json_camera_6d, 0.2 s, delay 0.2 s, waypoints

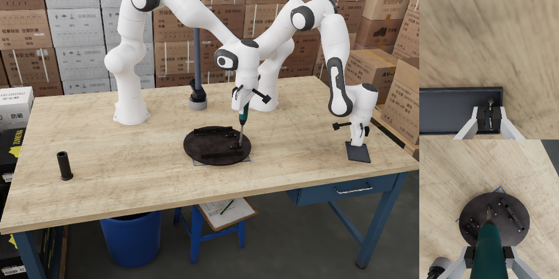R 145 -131 1535, -2 83 55, -45 48 -75, 36. L 678 8 1724, -4 83 56, 22 -54 81, 9. Camera 961, 4 -83 -56
{"right": {"position": [0.145, -0.131, 1.535], "rotation": [0.890, 0.268, -0.368, -0.455, 0.481, -0.749], "gripper": 0.036}, "left": {"position": [0.678, 0.008, 1.724], "rotation": [-0.975, -0.152, 0.160, 0.217, -0.539, 0.814], "gripper": 0.009}}

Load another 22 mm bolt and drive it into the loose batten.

{"right": {"position": [0.144, -0.129, 1.536], "rotation": [0.886, 0.273, -0.376, -0.464, 0.479, -0.746], "gripper": 0.027}, "left": {"position": [0.677, 0.009, 1.727], "rotation": [-0.977, -0.149, 0.155, 0.212, -0.539, 0.815], "gripper": 0.010}}
